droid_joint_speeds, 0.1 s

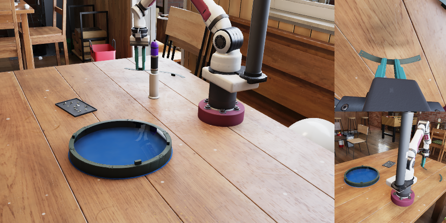R joints 74 44 86 -16 59 36, 127 -443 82, -2 0 -100, -82 57 2, 17. Camera 787 1018 585, -44 -80 -41, -88 47 3

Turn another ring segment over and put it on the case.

[-0.40, 0.10, -0.25, -0.06, 0.19, -0.55, 0.85]
